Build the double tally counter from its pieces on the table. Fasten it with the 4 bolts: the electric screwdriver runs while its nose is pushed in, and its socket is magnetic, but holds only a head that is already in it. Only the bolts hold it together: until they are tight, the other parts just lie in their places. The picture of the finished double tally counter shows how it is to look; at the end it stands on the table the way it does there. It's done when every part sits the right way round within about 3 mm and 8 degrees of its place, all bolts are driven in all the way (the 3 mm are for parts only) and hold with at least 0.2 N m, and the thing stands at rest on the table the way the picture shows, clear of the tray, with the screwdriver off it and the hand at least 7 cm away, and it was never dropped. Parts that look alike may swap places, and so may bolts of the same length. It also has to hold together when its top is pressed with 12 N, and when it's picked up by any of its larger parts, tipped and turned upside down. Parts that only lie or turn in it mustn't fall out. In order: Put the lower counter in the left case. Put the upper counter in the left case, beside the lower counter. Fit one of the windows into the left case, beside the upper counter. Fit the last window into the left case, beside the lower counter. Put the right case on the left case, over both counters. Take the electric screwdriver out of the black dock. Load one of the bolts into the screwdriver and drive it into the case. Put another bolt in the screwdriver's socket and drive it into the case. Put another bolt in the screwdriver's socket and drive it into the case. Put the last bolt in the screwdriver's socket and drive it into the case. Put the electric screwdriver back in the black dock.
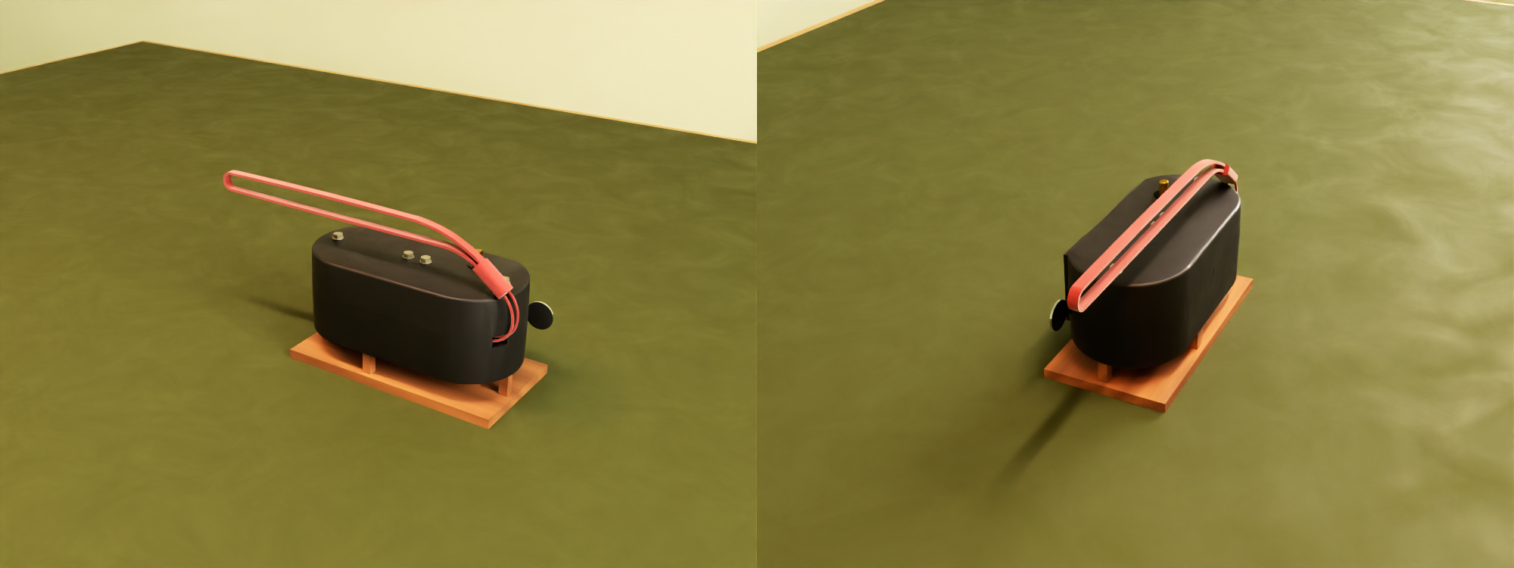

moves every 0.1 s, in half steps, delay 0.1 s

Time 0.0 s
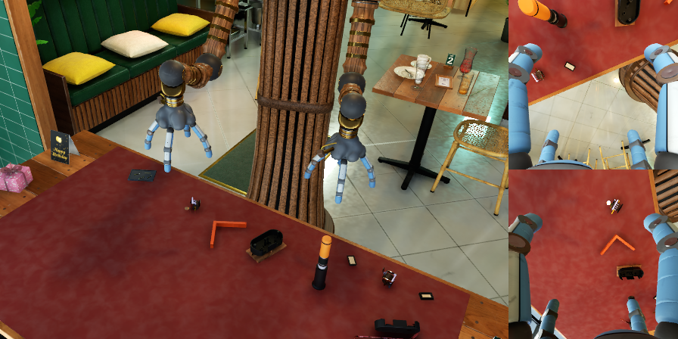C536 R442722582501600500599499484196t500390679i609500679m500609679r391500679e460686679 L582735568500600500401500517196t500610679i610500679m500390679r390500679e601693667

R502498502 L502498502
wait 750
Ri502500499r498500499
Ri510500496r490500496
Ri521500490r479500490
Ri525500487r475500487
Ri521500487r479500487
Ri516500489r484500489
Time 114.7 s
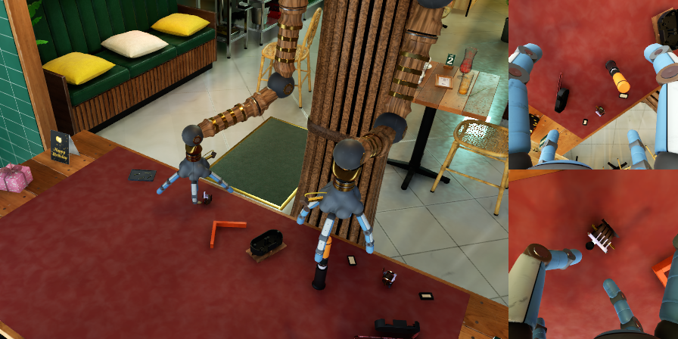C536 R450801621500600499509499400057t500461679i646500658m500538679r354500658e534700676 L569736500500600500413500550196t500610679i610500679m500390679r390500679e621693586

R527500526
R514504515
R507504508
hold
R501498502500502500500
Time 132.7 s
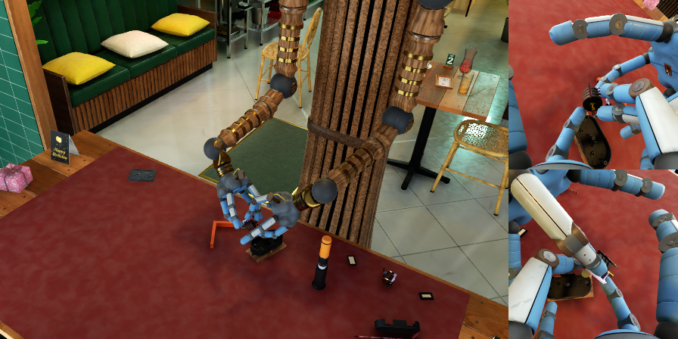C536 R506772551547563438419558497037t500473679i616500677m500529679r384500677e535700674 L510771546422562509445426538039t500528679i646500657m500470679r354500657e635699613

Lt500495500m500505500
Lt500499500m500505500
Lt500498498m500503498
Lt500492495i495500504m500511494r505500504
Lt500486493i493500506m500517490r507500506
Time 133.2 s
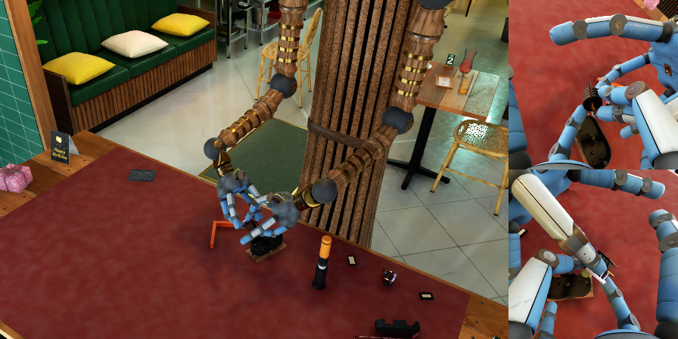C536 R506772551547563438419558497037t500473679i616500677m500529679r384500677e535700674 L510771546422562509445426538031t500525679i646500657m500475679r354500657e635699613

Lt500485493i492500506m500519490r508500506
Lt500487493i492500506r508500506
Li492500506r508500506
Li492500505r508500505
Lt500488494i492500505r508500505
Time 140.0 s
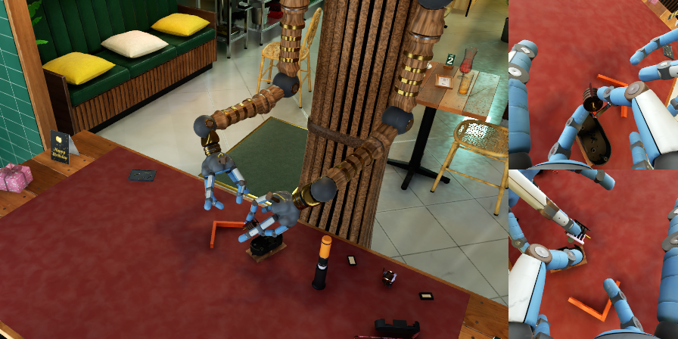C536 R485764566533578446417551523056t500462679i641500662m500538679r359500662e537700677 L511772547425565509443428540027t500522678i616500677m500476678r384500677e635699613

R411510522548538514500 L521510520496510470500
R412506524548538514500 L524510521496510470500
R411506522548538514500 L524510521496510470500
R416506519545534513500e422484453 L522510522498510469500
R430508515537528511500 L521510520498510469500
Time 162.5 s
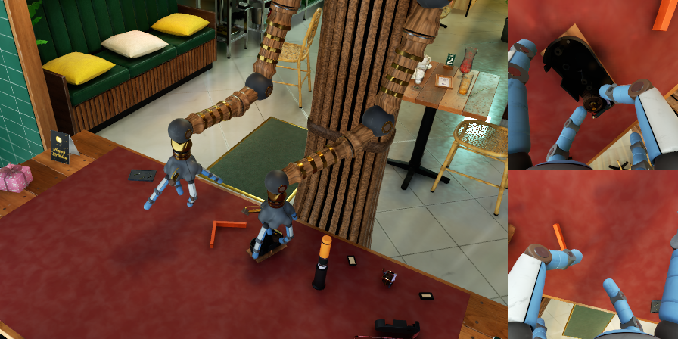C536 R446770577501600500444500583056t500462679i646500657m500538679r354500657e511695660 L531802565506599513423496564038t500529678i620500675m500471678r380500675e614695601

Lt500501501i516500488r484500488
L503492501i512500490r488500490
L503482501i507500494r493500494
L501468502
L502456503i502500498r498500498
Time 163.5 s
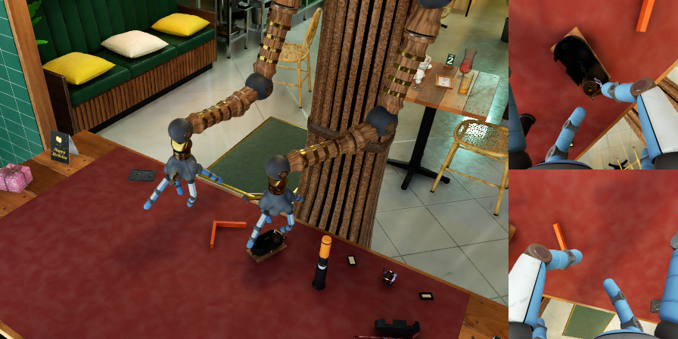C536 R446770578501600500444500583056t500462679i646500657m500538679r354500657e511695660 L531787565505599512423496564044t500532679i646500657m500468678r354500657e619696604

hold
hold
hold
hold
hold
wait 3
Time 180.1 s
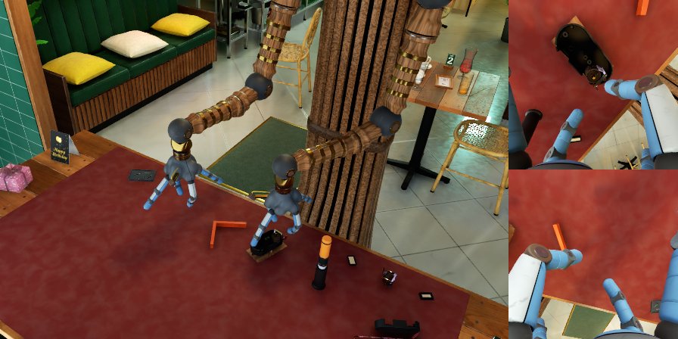C536 R446770577501600500444501583056t500462679i646500657m500538679r354500657e511695660 L538785562505599512430495572057t500539679i646500657m500462679r354500657e624698606

L603510465497540506500
L603510465496542505500
L602508464496540505500
L601506462496540505500
L601504462497542506500
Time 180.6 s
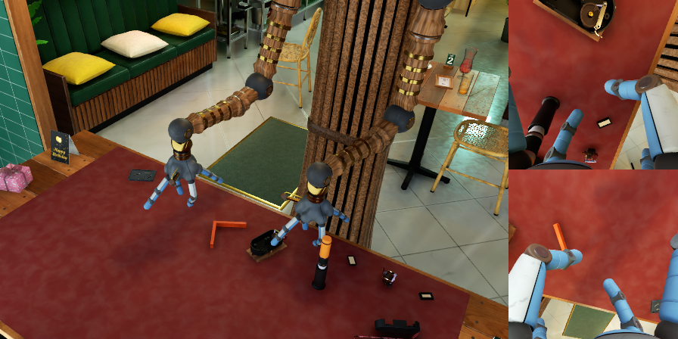C536 R446770578501600500444501583056t500462679i646500657m500538679r354500657e511695660 L564788553502600508462493592058t500539679i646500657m500462679r354500657e638700618

L602502461497542506500
L602504461496540505500
L602506461496540505500
L602506461496540505500
L604506467496542505500
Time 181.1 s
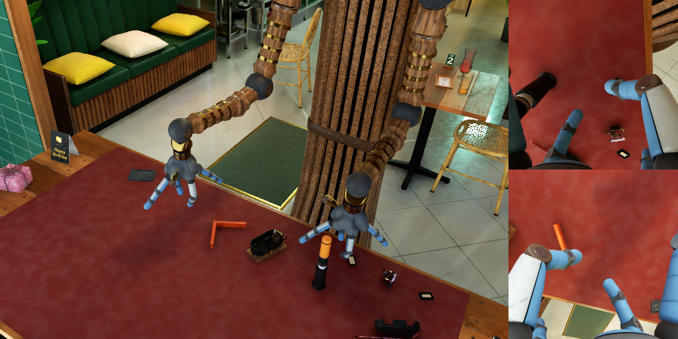C536 R446770577501600500444500583056t500462679i646500657m500538679r354500657e511695660 L592789541498600505502495600058t500539679i646500657m500462679r354500657e647700626

L603506465497542506500
L602508464497540506500
L601508462497540506500
L599508463496540505500
L580518470497532502500
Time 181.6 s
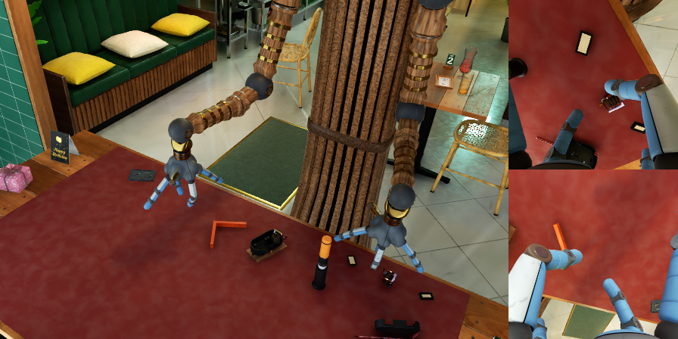C536 R446770577501600500444500583056t500462679i646500657m500538679r354500657e511695660 L620791531492600505541499591058t500539679i646500657m500462679r354500657e649699627

L553532480498520501500
L527534491498510501500
L510526501499504498500
L501514502
L499504503
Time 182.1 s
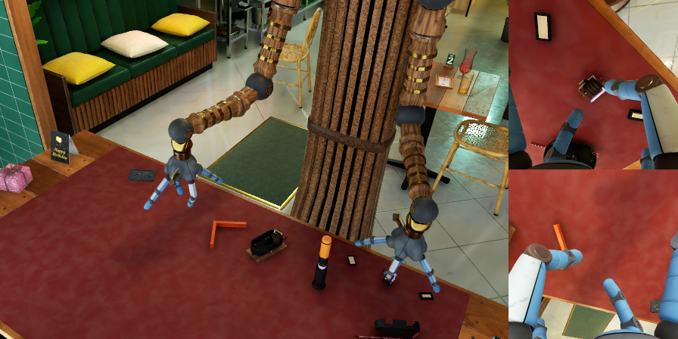C536 R446770577501600500444500583056t500462679i646500657m500538679r354500657e511695660 L633799526491599505557501582058t500539679i646500657m500462679r354500657e648700622

hold
hold
hold
hold
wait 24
L500504500
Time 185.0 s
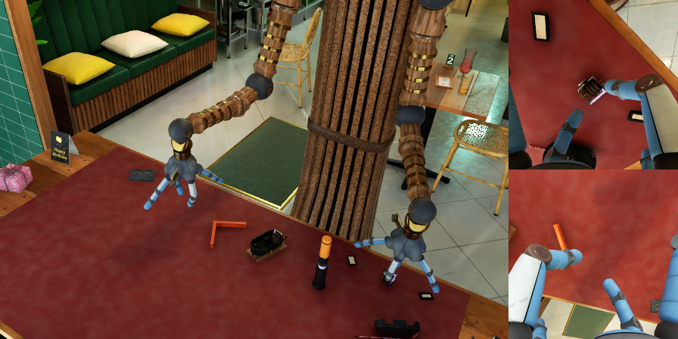C536 R446770577501600500444500583056t500462679i646500657m500538679r354500657e511695660 L633799526491600505557501582058t500539679i646500657m500462679r354500657e648700622

L500512500
L500520500
L501526502
L500524504
L499518503
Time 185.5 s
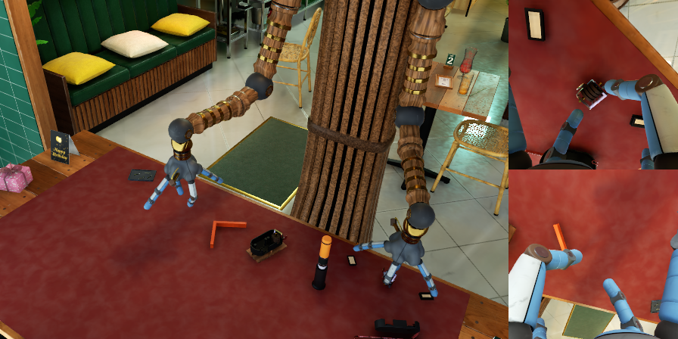C536 R446770577501600500444500583056t500462679i646500657m500538679r354500657e511695660 L633804526491599505557501582058t500539679i646500657m500462679r354500657e647700621

L499510503
L501506502
L501504502
L500502500
hold
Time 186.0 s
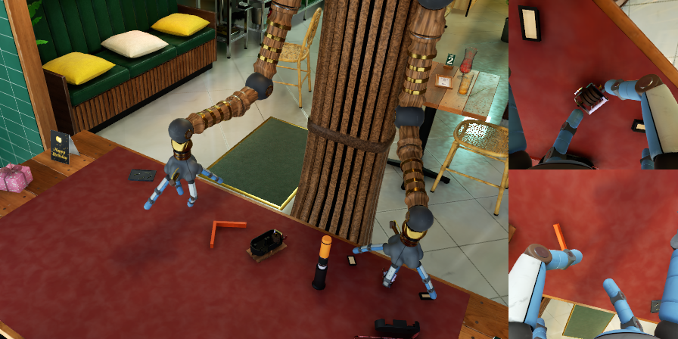C536 R446770577501600500444500583056t500462679i646500657m500538679r354500657e511695660 L633807526491600505557501582058t500539679i646500657m500462679r354500657e646700620

L501500502
Lt500496500m500505500
Lt500494500m500506500
L501498502t500494500m500506500
Lt500494500m500507500
Lt500494500m500506500
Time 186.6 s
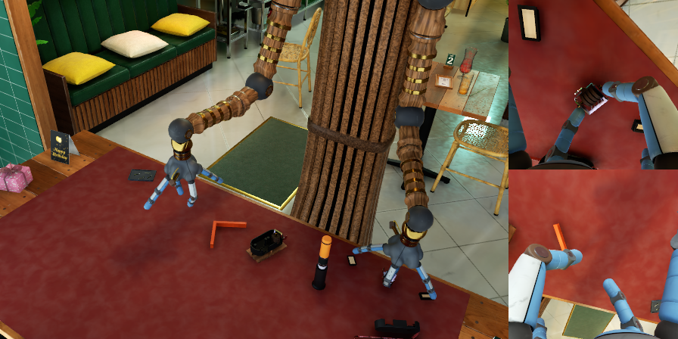C536 R446770577501600500444500583056t500462679i646500657m500538679r354500657e511695660 L633807526491600505557501582047t500533679i646500657m500467679r354500657e646700620

Lt500494499m500507499
Lt500498499m500503498
Lt500495497i498500502m500509496r502500502
Lt500491495i495500505m500514493r505500505
Lt500489495i492500506m500516492r508500506
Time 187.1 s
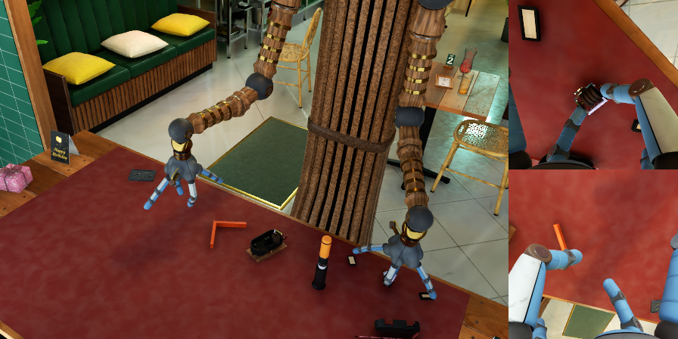C536 R446770577501600500444500583056t500462679i646500657m500538679r354500657e511695660 L633807526491600505557501582039t500530679i645500658m500471679r355500658e646700620

Li492500506r508500506
Li492500506r508500506
Li492500505r508500505
Li492500505m500515493r508500505
Li492500505r508500505
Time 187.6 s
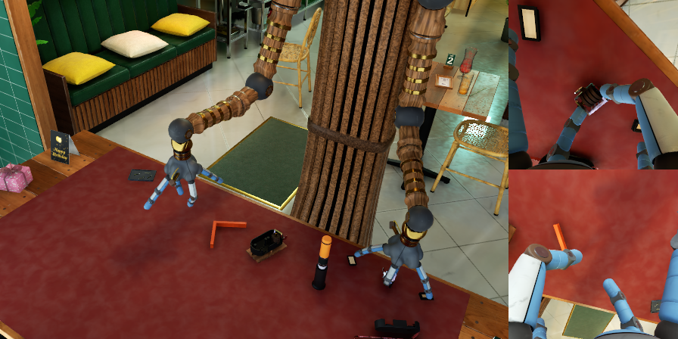C536 R446770577501600500444500583056t500462679i646500657m500538679r354500657e511695660 L633807526491600505557501582038t500529679i634500667m500472679r366500667e646700620

Li492500505r508500505
Li492500505r508500504
Li492500504r508500504
Li492500504r507500504
Li494500503
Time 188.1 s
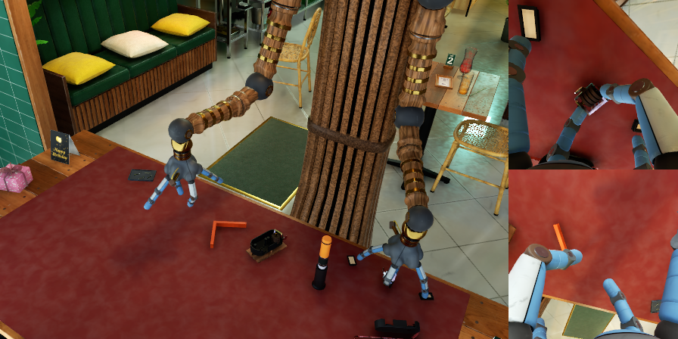C536 R446770577501600500444500583056t500462679i646500657m500538679r354500657e511695660 L633807526491600505557501582038t500529679i622500674m500472679r379500674e646700620

Lr504500502
hold
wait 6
Rt500501500m500499500
Rt500503499i499500501m500497499r501500501 L501492502
Rt500509497i496500503m500488496r504500503 L501482502
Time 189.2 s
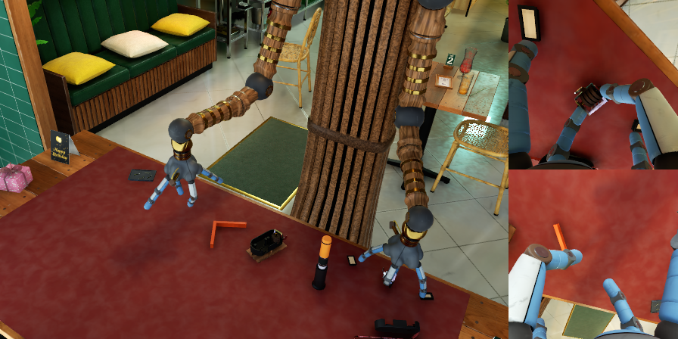C536 R446770577501600500444500583056t500462679i646500657m500538679r354500657e511695660 L633807526491600505557501582038t500529679i616500677m500472679r385500677e646700620

Rt500514494i493500506m500480492r507500506 L499464503
Rt500498501i497500502m500502501r503500502 L499444505501502502500
Ri504500497r496500497 L492428507501506502500
L482418506500508504500
R504498500500496500500 L475408505501510506500
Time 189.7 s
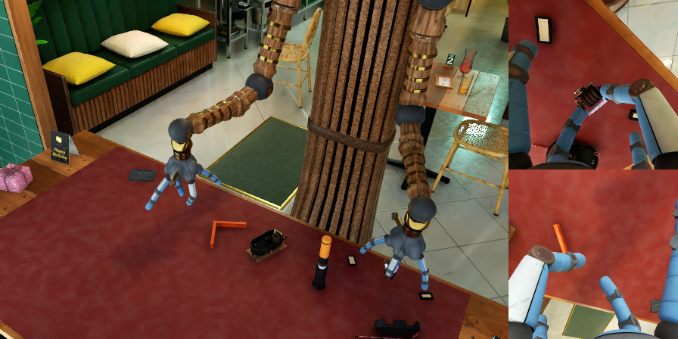C536 R447770577501600500444500583045t500467678i642500661m500531677r358500661e511695660 L632795527491599505559501581038t500529679i616500677m500472679r385500677e648700624

R510498497499490498500 L472400507502514508500
R519496493495482496500 L466400506501516509500t500489495
R527494491490470494500 L464406505501516509500
R535494489486458492500 L453410507502520511500
R540494486482450490500 L437410507499524514500
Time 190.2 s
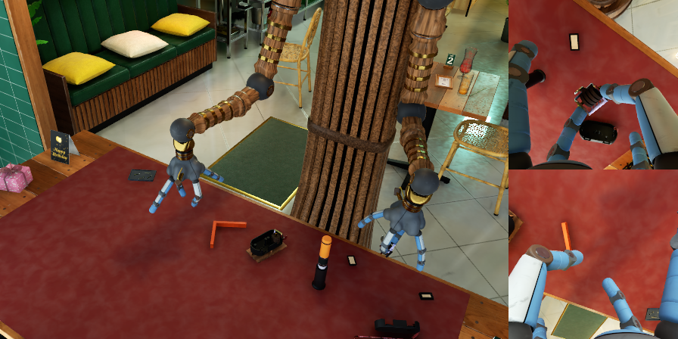C536 R450770576504600497432505573052t500464679i646500657m500536678r354500657e512695661 L623769528485599506568506573038t500529679i616500677m500472679r385500677e650699627

R545494485481444491500 L423430508495530519500
R545490485477442493500 L412458512492534521500
R546490484475442494500 L403478513491538524500
R550492482475442494500 L400488512487540526500
R549492481474444495500 L401496509486540527500
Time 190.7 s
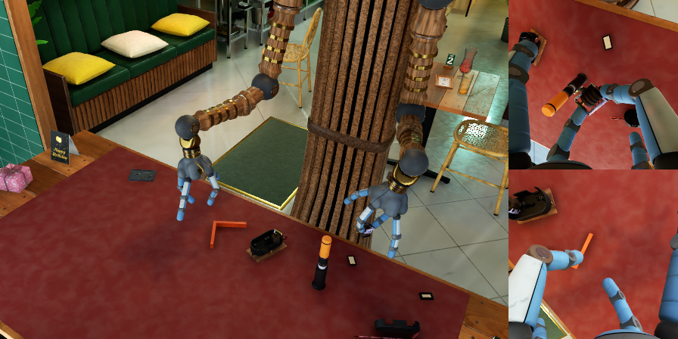C536 R463768571516597483406521526052t500464679i646500657m500536678r354500657e517697664 L601754530471595507584522550038t500529679i616500677m500472679r385500677e649700626

R547492482472444496500 L401498509486538527500
R548492483471444498500 L400500512487538529500
R548492483469444499500 L399502513486540527500
R548492483466446501500 L397502514486540527500
R546494484464448502500 L396502512486538527500
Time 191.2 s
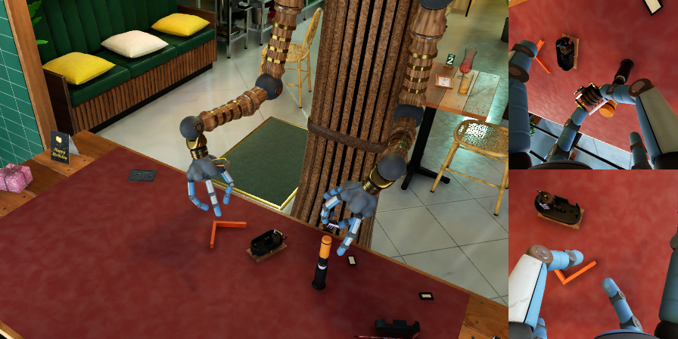C536 R476766565531590470408521467052t500464679i646500657m500536678r354500657e520698666 L572753533452587510587547512038t500529679i616500677m500472679r385500677e647700623

R548494483464450505500 L398500511486538527500
R547492482462452506500 L396498512486538527500m500514494
R547492482461452504500 L397510514486536527500
R546494484459450505500 L400526512484534528500
R545494485458452508500 L415548508484530524500m500515493
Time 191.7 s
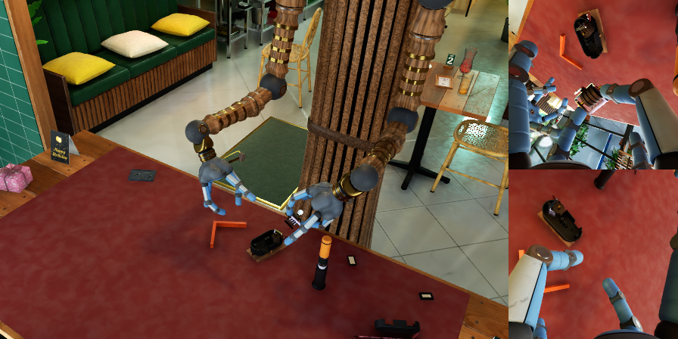C536 R490763559545579459435497424052t500464679i646500657m500536678r354500657e524699668 L543755537437575520571566474038t500528679i616500677m500471679r385500677e639700614

R546494484458456508500 L431566505484524521500
R549500481460460507500 L447570505487516517500
R552508474466468509500 L461562504489510513500
R547518470476480507500 L473544505492506510500
R542528473489492502500 L483526503494504506500
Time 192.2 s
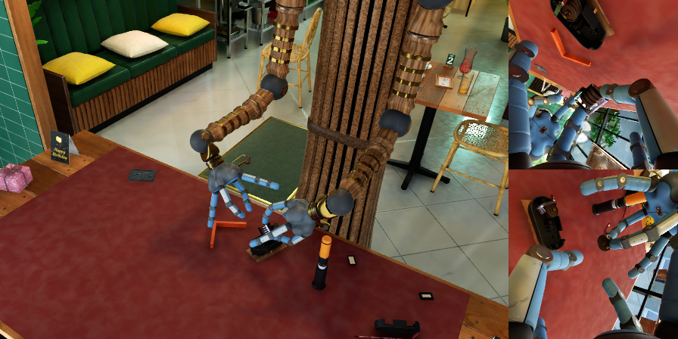C536 R503763552557566452471461413052t500464679i646500657m500536678r354500657e526699669 L524770538429566526550572452038t500528679i616500677m500471679r385500677e630698604

R532526479 L491512501
R520518486 L498504501
R508508493
hold
hold
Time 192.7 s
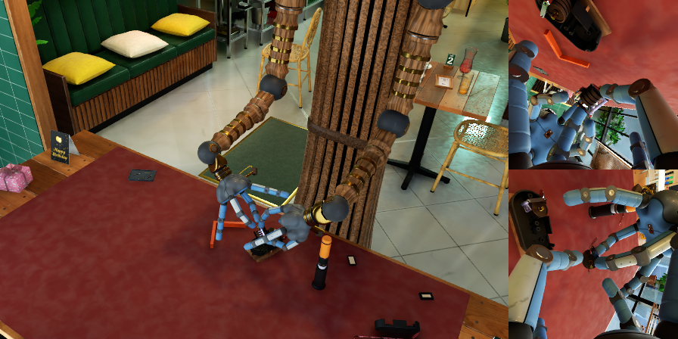C536 R510769547558565451474457413052t500464679i646500657m500536678r354500657e525699667 L521774539428565526547573450038t500528679i616500677m500471679r385500677e628698603

hold
hold
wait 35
R503500501
R506508499498498501500
R510516494497496502500
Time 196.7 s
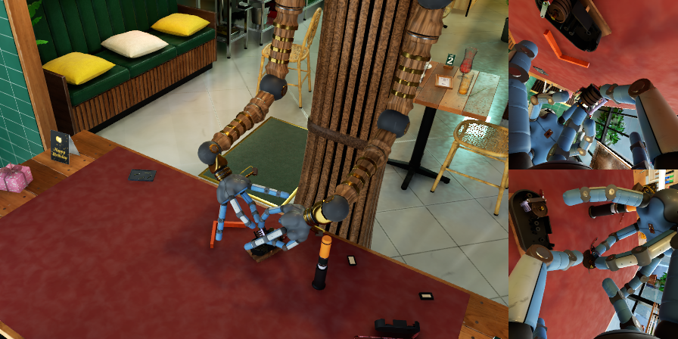C536 R510769547558565451474457413052t500464679i646500657m500536678r354500657e525699667 L521774539428565526547572450038t500528679i616500677m500471679r385500677e628698603

R516520488497496502500
R520520486497496502500
R517516490
R513510495
R510506497
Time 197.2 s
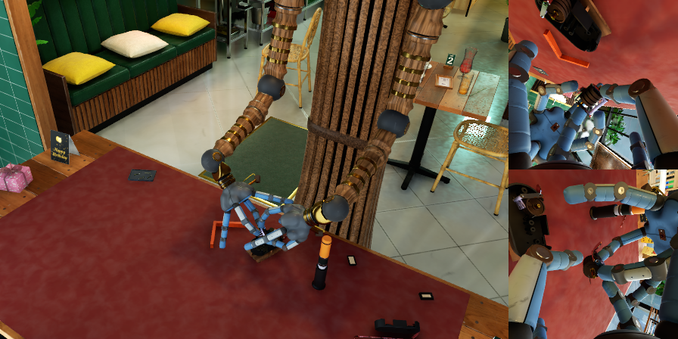C536 R514775543559564451477455414052t500464679i646500657m500536678r354500657e523698665 L521774539428565526547572450038t500528679i616500677m500471679r385500677e628698603

hold
R502500499
R502500499
hold
hold
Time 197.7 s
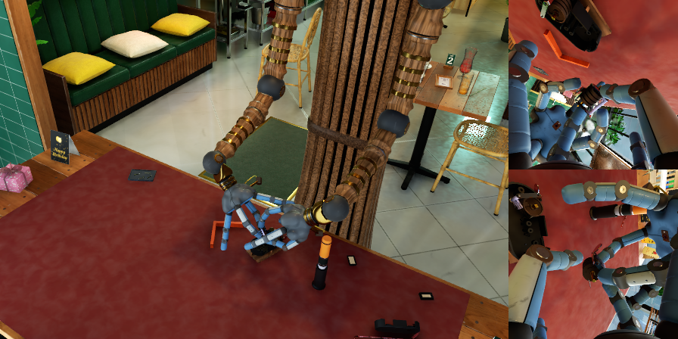C536 R515776543559564451477455414052t500464679i646500657m500536678r354500657e522698664 L521774539428565526547572450038t500528679i616500677m500471679r385500677e628698603

Rt500503500m500498500
Rt500505500m500496500
Rt500505500
Rt500505500m500496500
Rt500505500m500496500
Rt500505500m500496500
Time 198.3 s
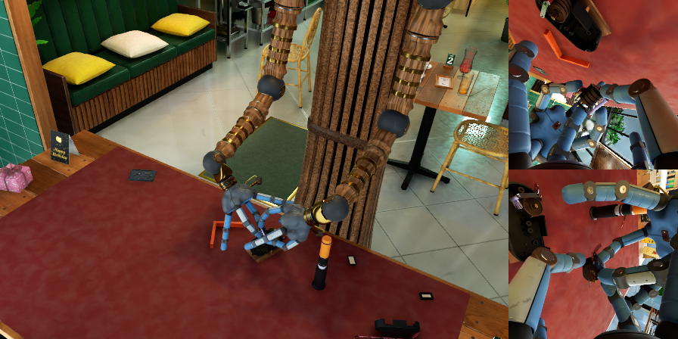C536 R515776543559564451477455414041t500471679i646500657m500531678r354500657e522698664 L521774539428565526547572450038t500528679i616500677m500471679r385500677e628698603

Rt500505500m500496500
Rt500505500m500496500
Rt500499500m500496501
Rm500499500
Rt500507496i499500501m500493496r501500501
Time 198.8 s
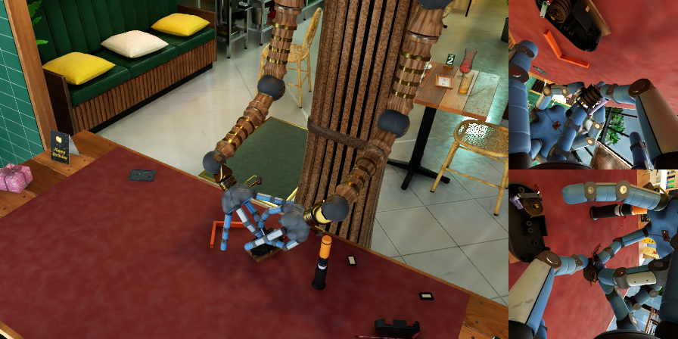C536 R515776543559564451477455414033t500474679i646500657m500527680r354500657e523698664 L521774539428565526547572450038t500528679i616500677m500471679r385500677e628698603

Rt500514494i495500505m500486492r505500505
Rt500517492i492500507m500481489r508500507
Rt500514493i492500507r508500507
Ri492500506r508500506
Ri491500506m501483491r509500506
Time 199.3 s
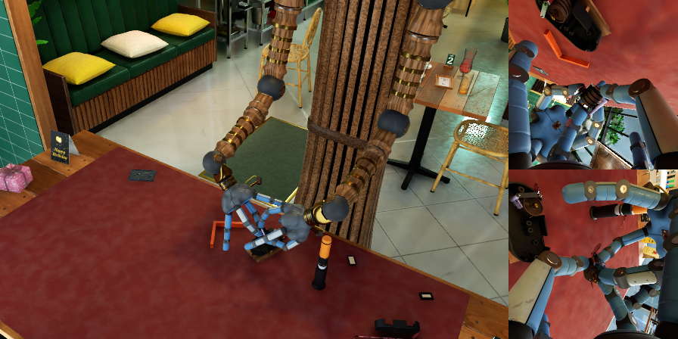C536 R515776543559564451477455414027t500477678i638500664m499524677r362500664e522698664 L521774539428565526547572450037t500528679i616500677m499472679r385500677e628698603

Ri493500505r507500505
Ri492500505r508500505
Ri492500505r508500505 Lm502515493
Rm502483492
Ri495500503r505500503
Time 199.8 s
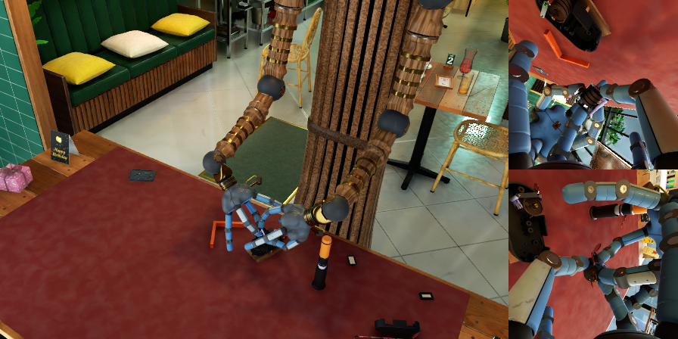C536 R515776543559564451477455414027t500477678i626500673m499524677r374500673e523698664 L521774539428565526547573450037t500528679i616500677m499472679r385500677e628698603

Ri496500502r504500502
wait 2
Ri498500501r502500501
Rt500514493i498500501r502500501
Lm502514494
hold
Ri499500500r501500500
hold
Ri498500500r502500500
Ri497500501r503500501
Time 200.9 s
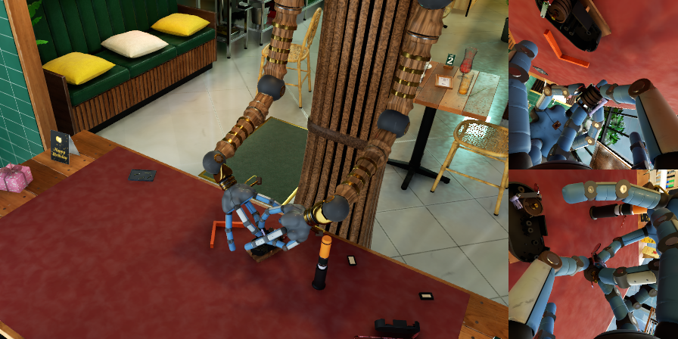C536 R515776543559564451477455414027t500477678i617500676m500524677r383500676e523698664 L521774539428565526547573450037t500528679i616500677m500472679r385500677e628698603

hold
hold
hold
hold
hold
Rm502484492
hold
hold
Rm501484492
Lm502514494
hold
hold
hold
hold
hold
Rt500514492
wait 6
Lm503514494
hold
hold
Lm502514494
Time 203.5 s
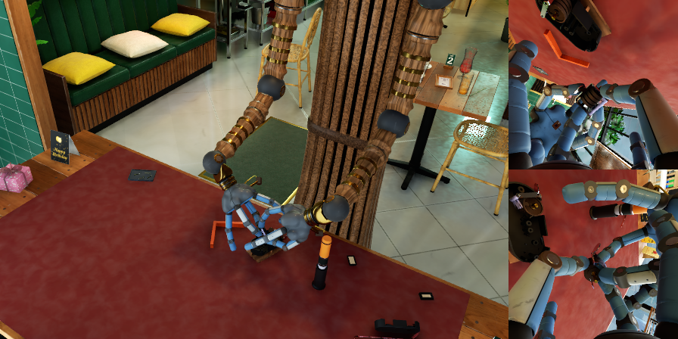C536 R515776543559564451477455414027t500478678i616500677m500524677r384500677e523698664 L521774539428565526547573450037t500528679i616500677m500472679r385500677e628698603

Lt500490495m502513494
Lt500496498m501506498
Lt500501500m500499500
Lt500501500
Lt500501500m500498500
Lt500501500m500498500
Lt500503500m500496500
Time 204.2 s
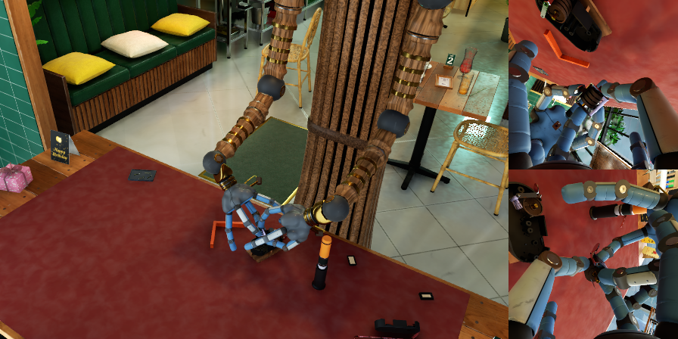C536 R515776543559564451477455414027t500479678i616500677m501525678r384500677e523698664 L521774539428565526547573450042t500531679i616500677m500470679r385500677e628698603

Lt500507499i515500492m500493500r486500493
Rm499483491 Li517500491r483500491
Lt500503500i520500488r483500490
Li516500489m500498500r484500489
L507494500i512500490r487500490
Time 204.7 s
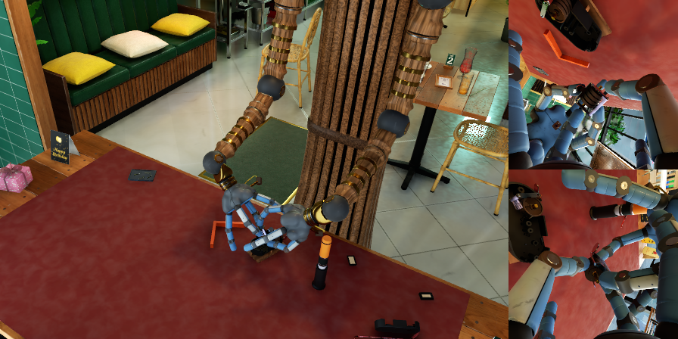C536 R515776543559564451477455414027t500479677i616500677m501525678r384500677e522698664 L521774539428565526547572450055t500538679i635500666m500463679r367500668e628698603

Rm498483491 L515486498i508500493r490500492
L528472493
L540460486
L551450484499498491500r498500499
Rm500483491 L559442486498496480500
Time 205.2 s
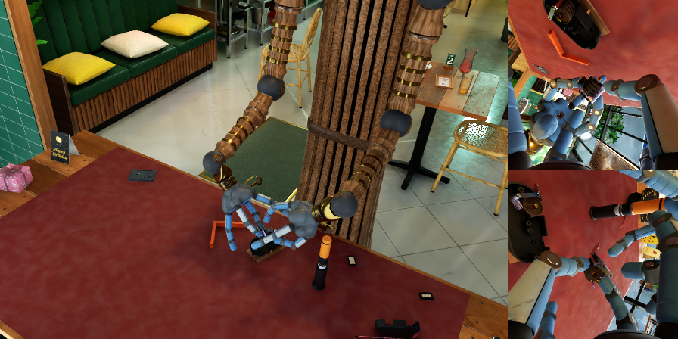C536 R515776543559564451477455414027t500479677i616500677m500525678r384500677e522698664 L528767536429565525548572450056t500538679i645500658m500463679r355500658e631699605

R501500502503504501500 L561440490495492464500
R502500503506508499500 L563444493492488447500
R503500505512514497500 L576454490490486443500
R504500507521520497500 L591468489491488449500
R507500508527528495500 L602482491492490458500
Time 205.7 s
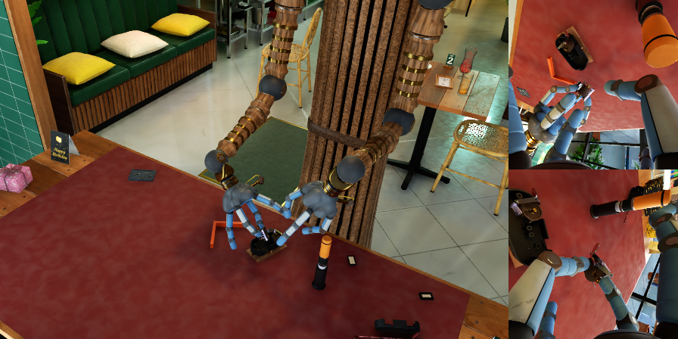C536 R515776543556567451470462413027t500479677i615500677m500525678r385500677e524698665 L549754532458590513577543453056t500537679i645500658m500463679r354500657e635699610

R507500508531536493500 L604494492494492466500
R508502509534540494500 L607500493494494471500
R509504511535544493500 L612500493493494472500
R508504509534546494500 L613500494493492472500
R505502509532546495500m499483491 L605498494494492474500
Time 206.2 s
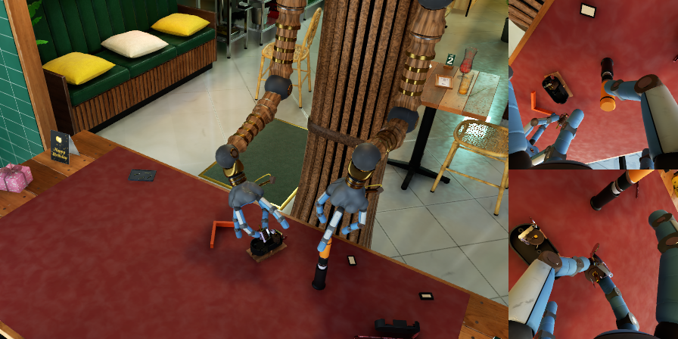C536 R516778546543579456437492423027t500479677i615500677m500525678r385500677e530699668 L579753530485599504589516457056t500538679i645500658m500463679r354500657e640700615

R507502508531546498500 L597518492494494478500
R507504508531548498500 L589546490496496481500
R507506508528548497500t500512494 L569562492497498488500
R505506509528548497500 L546564492
R506504510527550498500 L528550497
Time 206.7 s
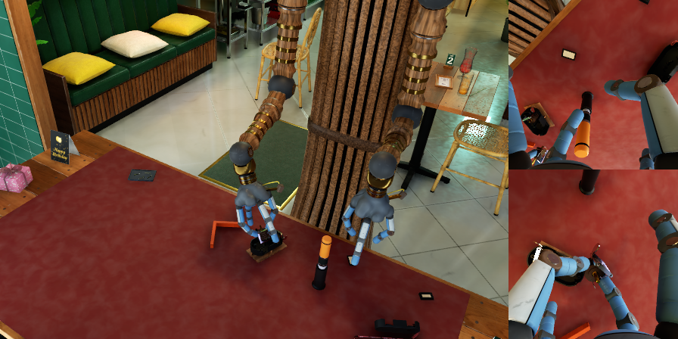C536 R517780548528589465410512459027t500479678i615500677m500525678r385500677e533699669 L602763527500600501592501461056t500538679i645500658m500463679r354500657e645700621

R506502510523552500500 L515532503
R506504510520552502500 L506514503
R505504509518552503500 L504504502
R505504509516554504500
R505504509516554504500
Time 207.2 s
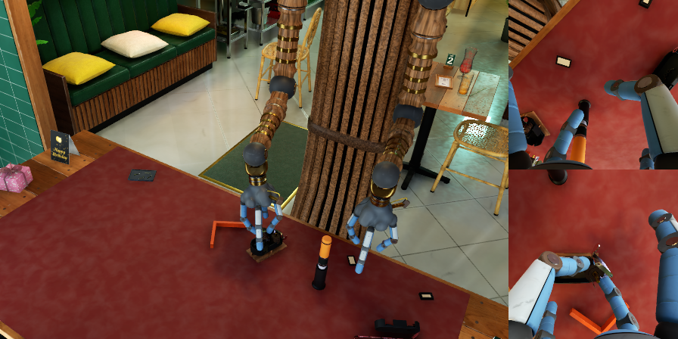C536 R518781550512596475402515511027t500479678i615500677m500525678r385500677e534699669 L606769526500600500592500461056t500538679i645500658m500463679r354500657e646700622

R505504509517554506500
R504502507516554507500
R507502508515554505500
R508504509513554506500 L499498503
R505506509511552510500e481496476
